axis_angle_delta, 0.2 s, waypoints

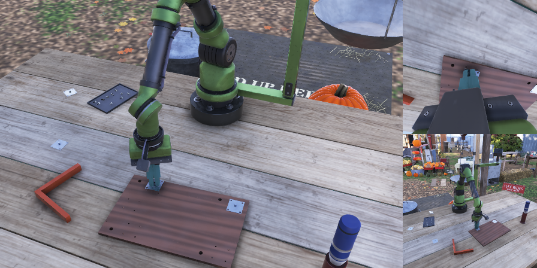R 376 -34 795, 0 0 -100, -49 87 0, 4. Camera 966 331 1502, -72 -29 -64, -36 93 -1

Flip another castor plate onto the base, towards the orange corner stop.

position: 0.0 0.0 -0.6; rotation: 0.01 -0.08 -1.00 0.5; gripper: 0.0
